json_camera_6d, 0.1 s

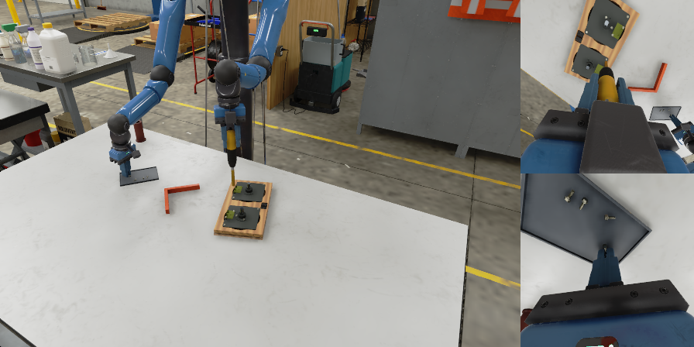R -543 -3 1401, -10 80 59, -44 49 -75, 2. L -94 -99 1121, 2 90 43, -99 8 -13, 31. Base. Camera 791, 1 -83 -55
{"right": {"position": [-0.543, -0.003, 1.401], "rotation": [0.890, 0.339, -0.305, -0.444, 0.493, -0.748], "gripper": 0.002}, "left": {"position": [-0.094, -0.099, 1.121], "rotation": [0.154, 0.424, -0.892, -0.988, 0.084, -0.131], "gripper": 0.031}, "base": [0.000, 0.000, 0.000]}

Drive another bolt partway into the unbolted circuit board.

{"right": {"position": [-0.543, -0.003, 1.400], "rotation": [0.890, 0.340, -0.304, -0.444, 0.493, -0.748], "gripper": 0.000}, "left": {"position": [-0.095, -0.100, 1.122], "rotation": [0.155, 0.425, -0.892, -0.988, 0.077, -0.135], "gripper": 0.000}, "base": [0.000, 0.000, 0.000]}
